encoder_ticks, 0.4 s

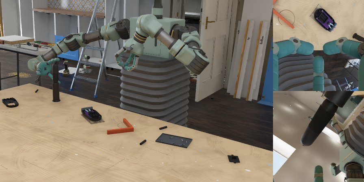R joints 46 69 -83 39 -45 138 -88, 396 -488 167, 26 97 0, -97 26 0, 142, tips 0 -82 146, 71 41 147, -71 41 147. L joints 75 38 -47 112 -129 121 -13, 479 115 307, 13 -44 -89, 72 -57 39, 17, tips 0 17 133, 14 -9 133, -14 -8 132. Torso joints 353. Base. Camera 1780 1125 689, -78 -56 -29, -59 81 3
2576,2838,1100,2494,1531,3621,1050,142,0,-82,146,71,41,147,-71,41,147,2897,2477,1515,3321,576,3428,1900,17,0,17,133,14,-9,133,-14,-8,132,353,0,0,2048

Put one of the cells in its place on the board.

2575,2835,1099,2489,1528,3626,1045,142,0,-82,146,71,41,146,-71,41,147,2899,2509,1525,3319,502,3563,2194,20,0,18,133,15,-9,133,-16,-9,132,354,0,0,2048
